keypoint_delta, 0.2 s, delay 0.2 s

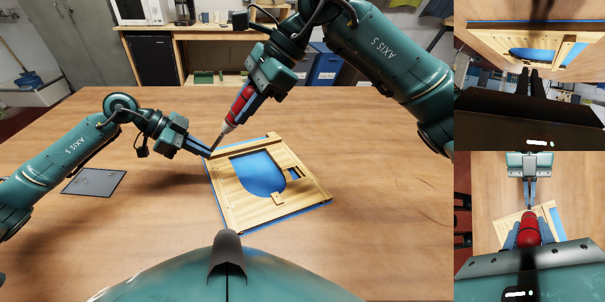R 27 190 319, -50 86 -1, -20 -11 97, 34. L -55 310 319, 79 62 0, 0 0 100, 7. Base. Head 0 44. Camera 425, 0 69 72, 100 0 0

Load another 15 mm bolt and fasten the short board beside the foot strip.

R501497500493496533506503467 L497498500500499505499499496
